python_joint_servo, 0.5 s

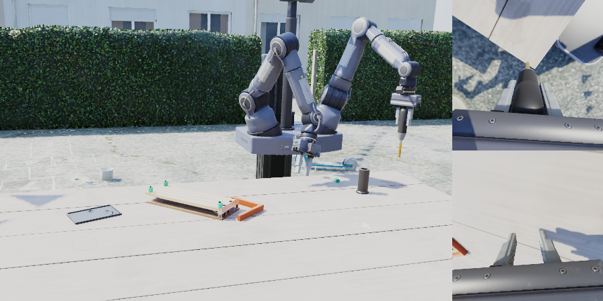R joints -27 51 -5 118 -83 38 87, 432 -116 54, 33 -29 -90, -15 92 -35, 35. L joints -18 11 -41 107 -14 58 -78, 375 371 231, 0 0 -100, -88 -47 0, 36. Torso joints 512. Base. Camera 1974 -861 538, -94 26 -23, 26 96 2
right.servo_j([-0.465, 0.898, -0.082, 2.060, -1.446, 0.666, 1.514])
right.gripper.move(0.035)
left.servo_j([-0.312, 0.184, -0.724, 1.871, -0.240, 1.004, -1.360])
left.gripper.move(0.036)
torso.move(0.512)
base.move(0.000, 0.000, 0.000)

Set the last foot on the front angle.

right.servo_j([-0.623, 1.007, -0.001, 1.948, -1.401, 0.619, 1.975])
right.gripper.move(0.031)
left.servo_j([-0.314, 0.183, -0.724, 1.870, -0.244, 1.007, -1.357])
left.gripper.move(0.020)
